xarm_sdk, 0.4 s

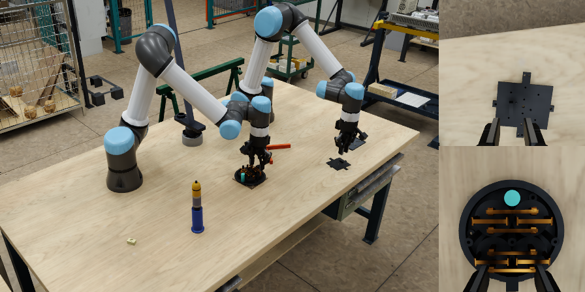R 403 15 63, -1 -1 -100, -100 2 1, 49. L 598 363 78, 0 0 -100, -12 -99 0, 26. Camera 1393 -1133 1067, -62 59 -52, 68 73 0
right.set_servo_cartesian([403.1, 14.9, 63.4, 179.2, -0.7, -91.4])
right.set_gripper_position(485)
left.set_servo_cartesian([598.5, 363.1, 78.4, 179.7, 0.2, -6.7])
left.set_gripper_position(259)

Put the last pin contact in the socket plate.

right.set_servo_cartesian([402.6, 14.8, 63.4, 179.2, -0.7, -91.4])
right.set_gripper_position(626)
left.set_servo_cartesian([598.5, 363.2, 78.5, 179.7, 0.2, -6.6])
